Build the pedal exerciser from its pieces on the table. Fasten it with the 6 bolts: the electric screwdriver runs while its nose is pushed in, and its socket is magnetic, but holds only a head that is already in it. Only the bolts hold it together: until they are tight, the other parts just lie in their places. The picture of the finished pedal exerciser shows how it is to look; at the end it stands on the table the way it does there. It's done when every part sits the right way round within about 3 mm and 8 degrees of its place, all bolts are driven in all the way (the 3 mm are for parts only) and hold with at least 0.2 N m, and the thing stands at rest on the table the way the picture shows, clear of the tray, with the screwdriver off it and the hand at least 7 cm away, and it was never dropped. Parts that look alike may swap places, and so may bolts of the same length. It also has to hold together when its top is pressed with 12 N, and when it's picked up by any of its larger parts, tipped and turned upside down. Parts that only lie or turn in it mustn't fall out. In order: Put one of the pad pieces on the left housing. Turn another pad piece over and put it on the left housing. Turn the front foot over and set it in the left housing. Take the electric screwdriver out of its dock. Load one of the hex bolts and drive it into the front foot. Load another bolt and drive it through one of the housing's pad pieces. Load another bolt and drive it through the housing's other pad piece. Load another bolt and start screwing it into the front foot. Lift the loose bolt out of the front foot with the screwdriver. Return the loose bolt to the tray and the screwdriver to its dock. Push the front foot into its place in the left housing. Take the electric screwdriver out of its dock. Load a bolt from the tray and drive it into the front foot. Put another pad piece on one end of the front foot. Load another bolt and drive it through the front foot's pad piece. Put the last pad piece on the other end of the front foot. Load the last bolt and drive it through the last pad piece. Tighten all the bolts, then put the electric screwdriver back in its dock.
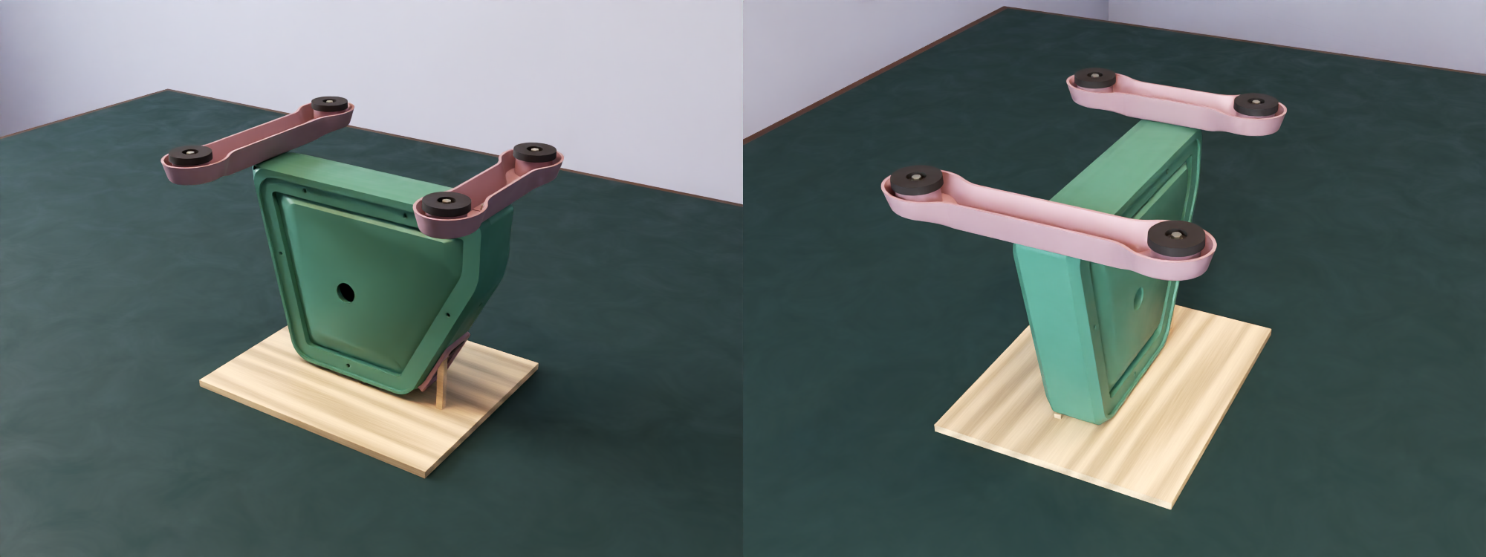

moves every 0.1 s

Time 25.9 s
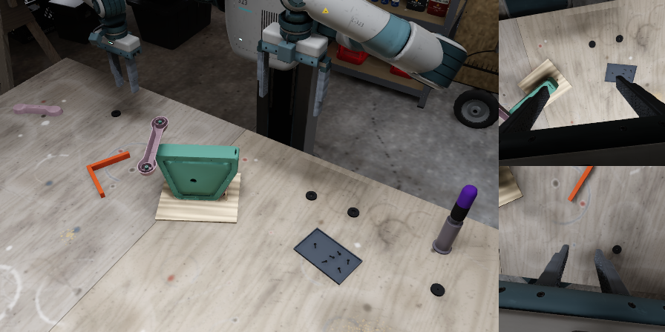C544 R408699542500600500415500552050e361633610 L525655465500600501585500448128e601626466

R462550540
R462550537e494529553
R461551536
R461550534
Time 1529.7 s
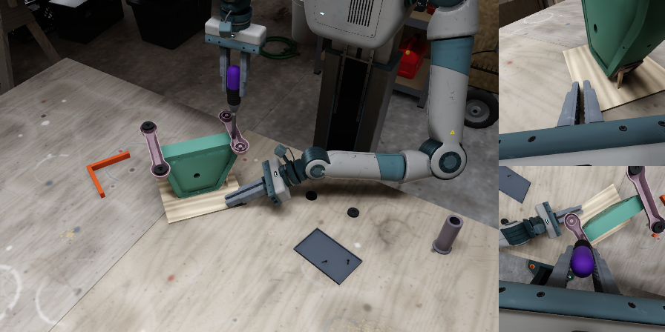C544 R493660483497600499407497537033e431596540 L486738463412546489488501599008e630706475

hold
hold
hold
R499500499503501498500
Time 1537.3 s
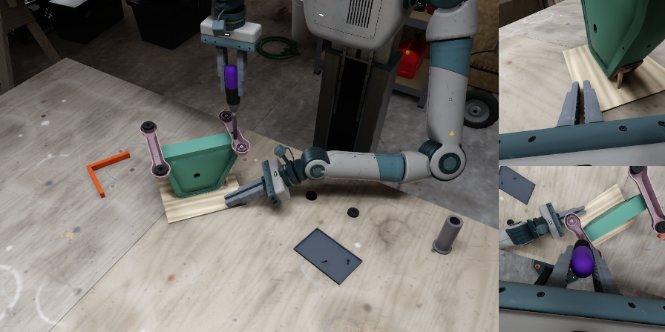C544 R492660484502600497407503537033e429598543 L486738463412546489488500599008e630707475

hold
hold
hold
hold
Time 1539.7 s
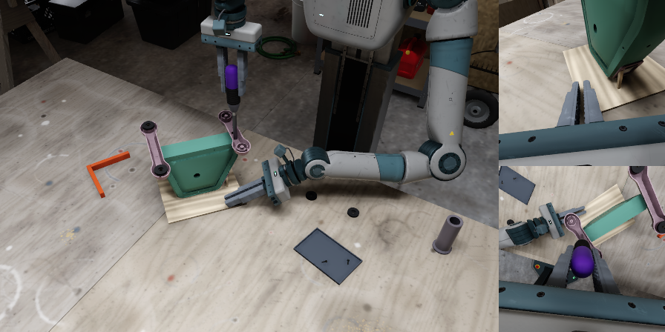C544 R492660484501600497407503537033e429598543 L486738463412546489488500599008e630707475

hold
hold
R499499502501500503500
R499499504497500503500
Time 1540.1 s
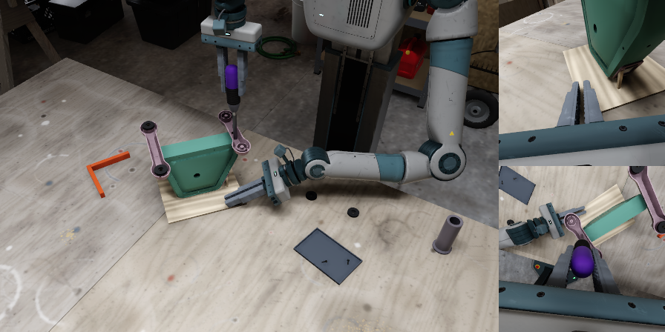C544 R492660484501600497407503537033e429598543 L486738463412546489488500599008e630707475

R499500506496500503500
R499501507
R499502505
R499505503
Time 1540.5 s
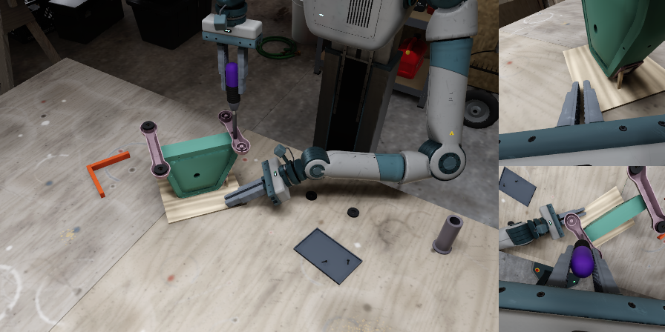C544 R492660486501600492407504537033e428598546 L486738463412546489488501599008e630707475

R499507501
R499509500
hold
hold
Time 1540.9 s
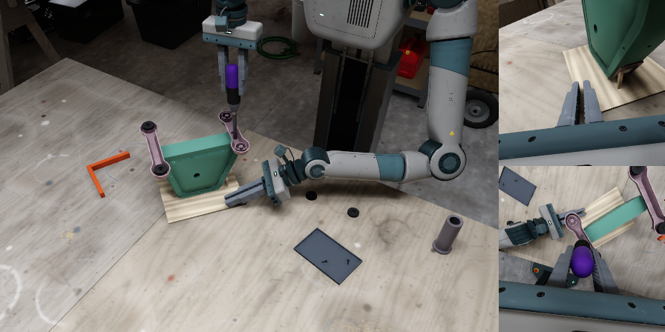C544 R492661486501600492407504536033e428599546 L486738463412546489488501599008e630707475

R499506501
hold
hold
R498505501
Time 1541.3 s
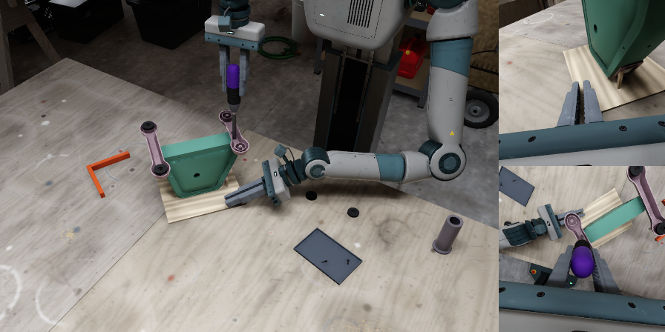C544 R493661486498600491407501536033e428598545 L486738463412546489488501599008e630707475

R497501499504501499500
R497497497505501499500e504495494
R498495495507502499500
R498496493508502498500
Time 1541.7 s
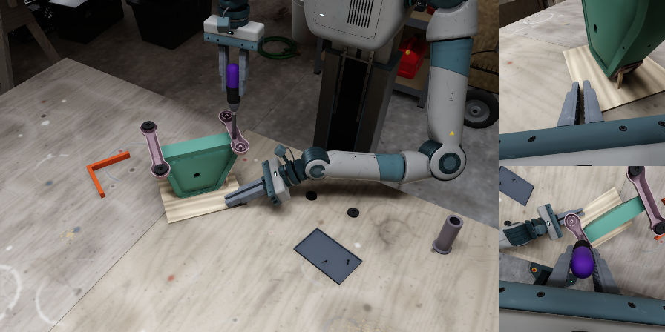C544 R493660484498600494407501537033e429597544 L486738463412546489488501599008e630707475

R498497495
R498497497506500499500
hold
R497498499
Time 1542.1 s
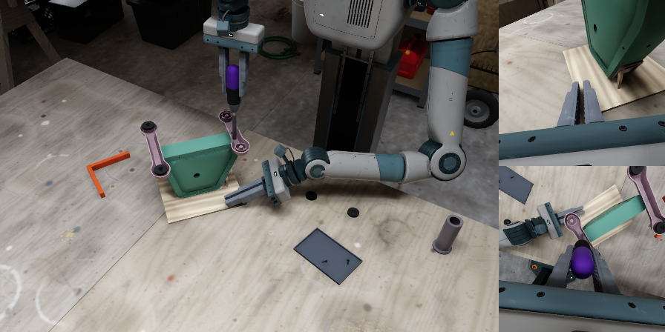C544 R493660484499600497407500537033e430597542 L486738463412546489488500599008e630707475

hold
hold
hold
hold
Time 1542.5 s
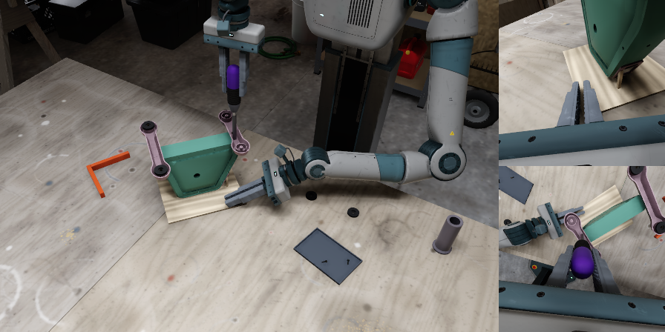C544 R493660483499600497407500537033e431597542 L486738463412546489488500599008e630707475

hold
hold
hold
hold
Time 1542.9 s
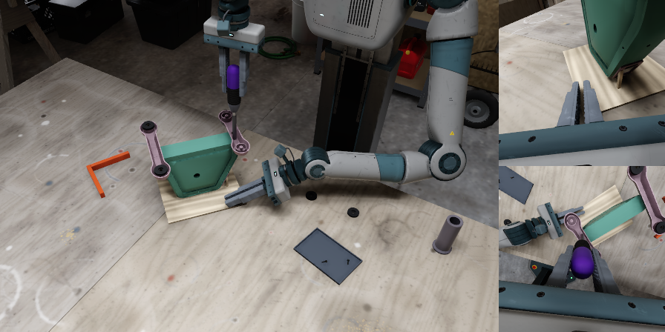C544 R493660483499600497407500537033e431597542 L486738463412546489488500599008e630707475

hold
hold
hold
hold
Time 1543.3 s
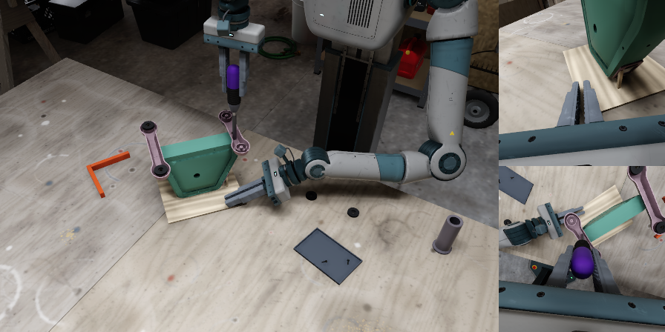C544 R493660483499600497407500537033e431597542 L486738463412546489488500599008e630707475

hold
hold
hold
hold
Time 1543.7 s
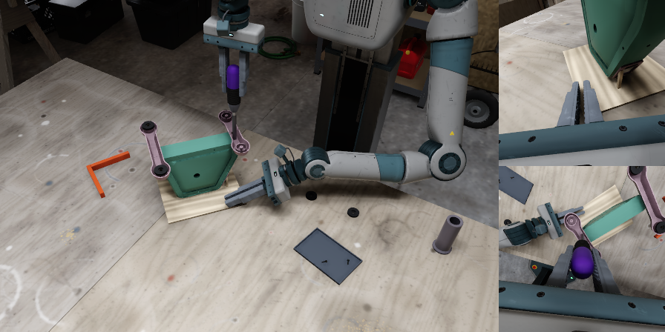C544 R493660483499600497407500537033e430597542 L486738463412546489488500599008e630707475

hold
hold
hold
hold
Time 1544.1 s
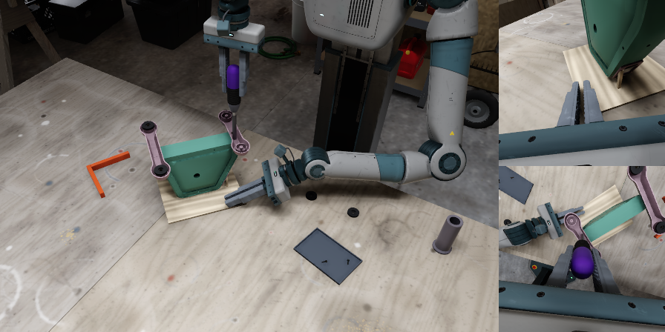C544 R493660483499600497407500537033e431597542 L486738463412546489488500599008e630707475

hold
hold
hold
hold
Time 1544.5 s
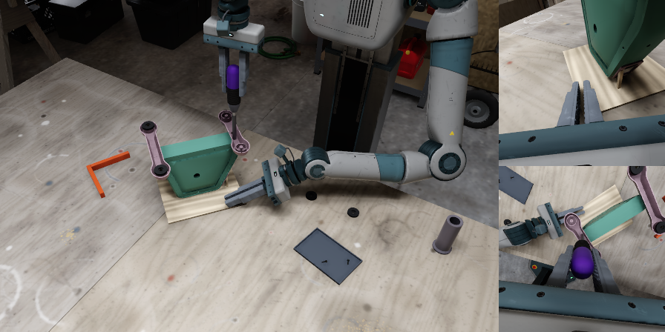C544 R493660483499600497407500537033e431597542 L486738463412546489488500599008e630707475

hold
hold
R498499500504501502500
R500499500505501505500
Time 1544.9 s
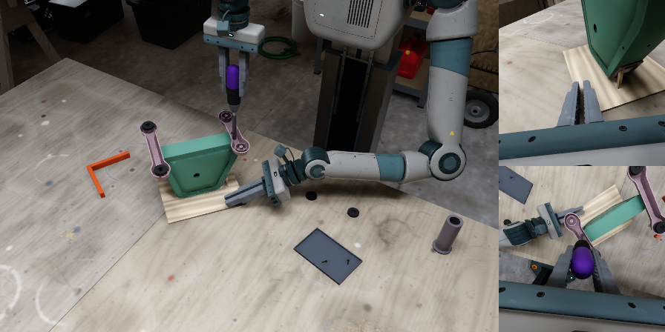C544 R493660483498600497407499537033e431597542 L486738463412546489488501599008e630707475

R503500499505501507500
R504502498
R503503498504500504500
R501506499
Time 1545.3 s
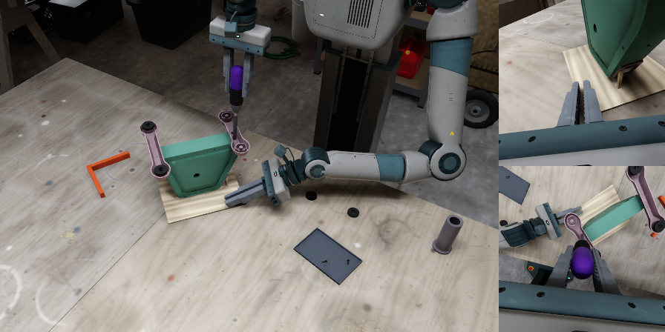C544 R494660483494600498407495537033e433595538 L486738463412546489488500599008e630707475

R500508500
R499510500
hold
R498508500
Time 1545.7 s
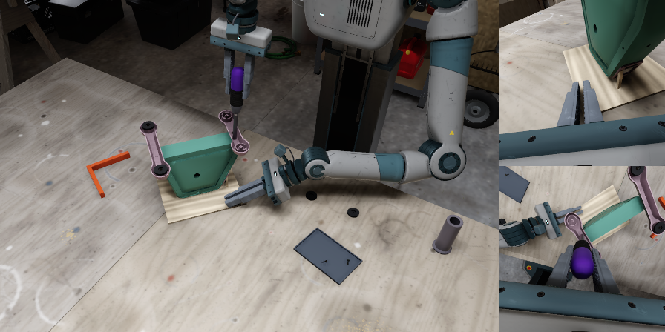C544 R495661483493600499407494536033e433596537 L486738463412546489488501599008e630707475

hold
hold
hold
hold
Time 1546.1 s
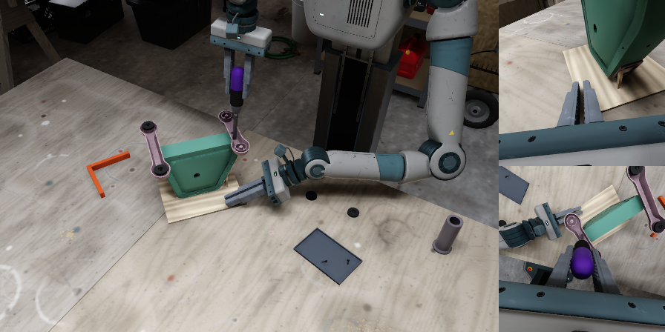C544 R495661483493600498407494537033e433596537 L486738463412546489488501599008e630707475

R497503499503500499500
R495498500503500498500
R493496501502500496500
R492496501502500495500
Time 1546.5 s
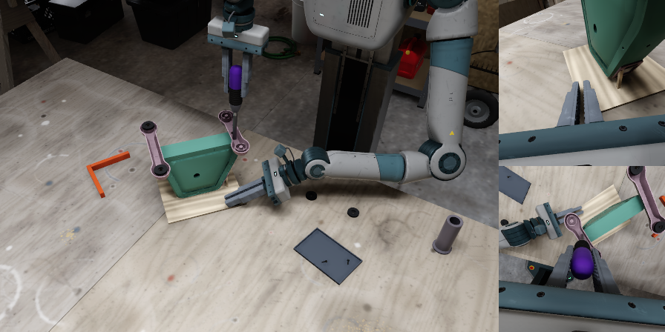C544 R494660483496600498407496537033e432596539 L486738463412546489488501599008e630707475

R493498501
R495498500502500497500
hold
hold
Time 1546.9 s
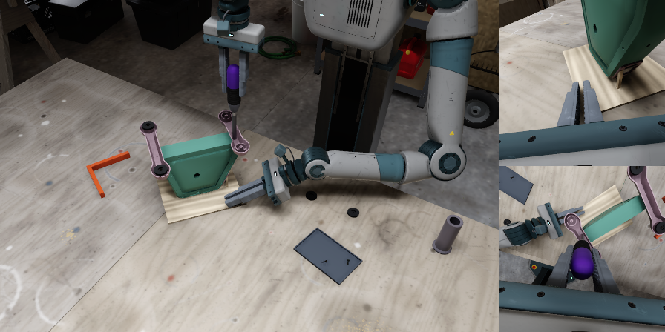C544 R493660483499600497407500537033e431597542 L486738463412546489488500599008e630707475

R498499500503501499500
hold
hold
hold
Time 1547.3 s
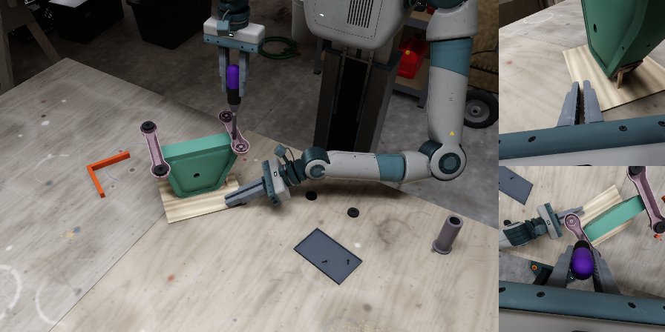C544 R493660483498600497407500537033e431597542 L486738463412546489488500599008e630707475

hold
hold
hold
hold
